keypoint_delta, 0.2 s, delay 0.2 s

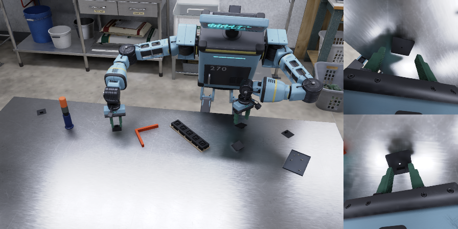R -306 1118 1347, 0 100 0, -99 0 -16, 34. L 382 1087 1357, 0 100 0, -85 0 -52, 68. Base. Camera 1133, 0 61 79, 100 0 0

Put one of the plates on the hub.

R499500500467500495533500505
